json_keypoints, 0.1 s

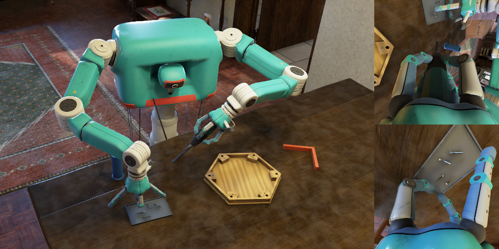R 540 -227 57, 0 0 -100, 100 3 0, 11, tips 0 -13 111, 91 0 113, 0 12 111, -96 0 109. L 433 26 218, -1 -70 -71, 64 -55 53, 26, tips 0 20 121, 19 0 122, 0 -20 122, -20 0 122. Base. Camera 1527 -386 1104, -77 25 -58, 28 96 4
{"right": {"points": [540.6, -227.0, 177.2, 524.7, -227.7, 57.2, 556.0, -226.9, 57.1], "thumb": [0.0, -12.6, 111.1], "index": [90.7, 0.0, 113.4], "middle": [0.0, 12.1, 111.0], "ring": [-96.2, 0.0, 108.5]}, "left": {"points": [434.5, 110.2, 303.4, 448.1, 13.5, 230.0, 418.4, 39.0, 205.4], "thumb": [0.0, 19.7, 121.3], "index": [19.4, 0.0, 121.9], "middle": [0.0, -20.0, 122.4], "ring": [-20.1, 0.0, 122.2]}, "base": [0.0, 0.0, 0.000]}

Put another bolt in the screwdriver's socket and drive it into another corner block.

{"right": {"points": [543.9, -227.2, 176.9, 528.0, -226.6, 56.9, 559.2, -228.3, 56.8], "thumb": [0.0, -12.3, 111.3], "index": [93.8, 0.0, 110.4], "middle": [0.0, 12.4, 111.1], "ring": [-96.4, 0.0, 108.6]}, "left": {"points": [434.4, 110.5, 304.3, 443.2, 17.8, 226.9, 423.1, 35.1, 210.3], "thumb": [0.0, -8.3, 103.3], "index": [-20.6, -2.0, 88.4], "middle": [0.0, 21.0, 86.4], "ring": [21.0, -2.0, 87.7]}}
